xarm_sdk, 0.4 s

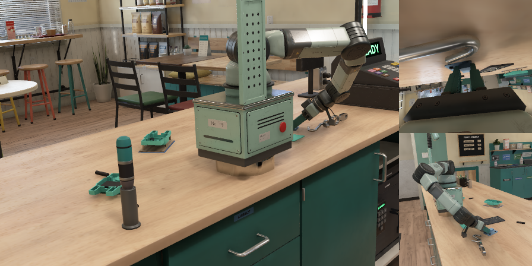R 132 -478 22, 71 28 -64, -36 93 1, 24. Camera -1038 1251 552, 68 -69 -26, -72 -69 -5
arm.set_servo_cartesian([131.7, -478.5, 22.3, 179.4, 50.0, -159.6])
arm.set_gripper_position(215)

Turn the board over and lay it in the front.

arm.set_servo_cartesian([131.6, -478.3, 27.0, 179.5, 50.0, -159.5])
arm.set_gripper_position(179)
